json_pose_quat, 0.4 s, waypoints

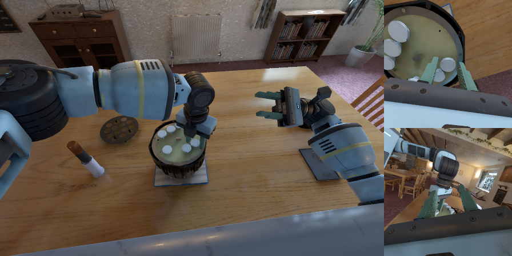R 475 -246 324, -1 97 26, 87 -12 48, 46. L 470 -60 182, 0 0 -100, -60 -80 0, 42. Base. Camera 147 -10 628, 65 -8 -75, -12 -99 0
{"right": {"position": [0.475, -0.246, 0.324], "rotation": [0.398, -0.303, -0.529, -0.685], "gripper": 0.046}, "left": {"position": [0.470, -0.060, 0.182], "rotation": [0.001, -0.950, 0.314, 0.001], "gripper": 0.042}, "base": [0.000, 0.000, 0.000]}

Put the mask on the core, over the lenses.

{"right": {"rotation": [0.397, -0.304, -0.530, -0.685]}, "left": {"position": [0.470, -0.061, 0.221]}}
